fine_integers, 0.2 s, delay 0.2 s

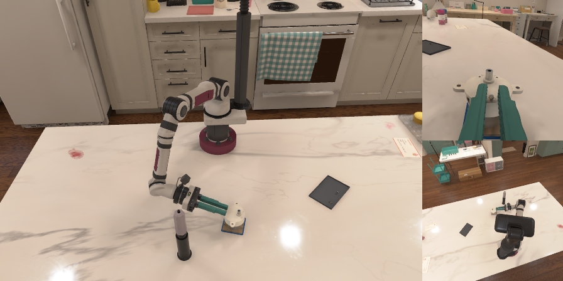R 447 -1 79, 30 93 -19, 95 -31 -1, 13. Camera 1133 -48 964, -77 1 -64, 3 100 -2
44720,-105,7924,-16077,-11504,-13071,1314

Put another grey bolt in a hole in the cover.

44713,-97,12395,-16075,-11507,-13073,1314
